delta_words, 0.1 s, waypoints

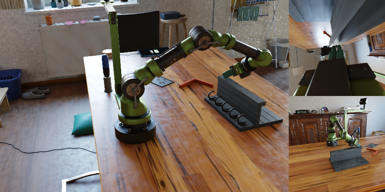R 365 548 1329, -49 59 64, -79 0 -61, 6. Camera 1447, -2 44 90, 100 4 0

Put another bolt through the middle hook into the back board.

R up 1 tipaway 0 close 6
